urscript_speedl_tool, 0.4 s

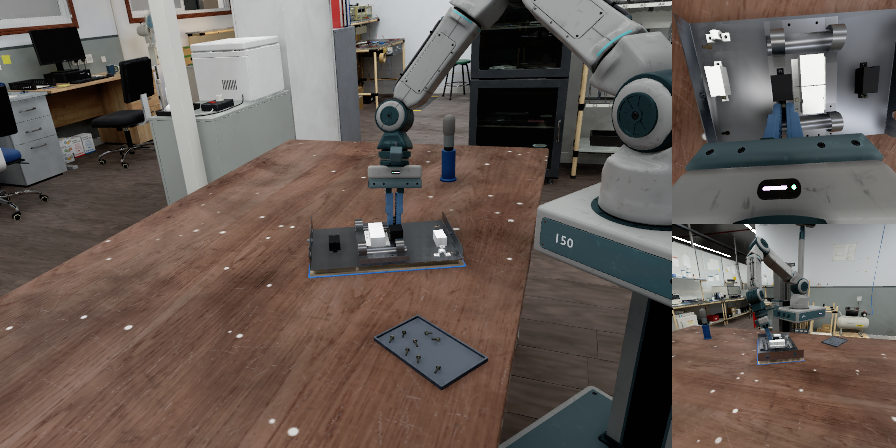R 93 447 1017, -7 96 -29, -100 -7 -1, 6. Base. Camera 497, -3 40 92, 100 7 0

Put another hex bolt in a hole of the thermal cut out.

speedl(in_tool([-0.002, 0.002, 0.005, 0.00, 0.00, 0.00]), a=5)
rq_move(242)
set_base([0.000, 0.000, 0.000])
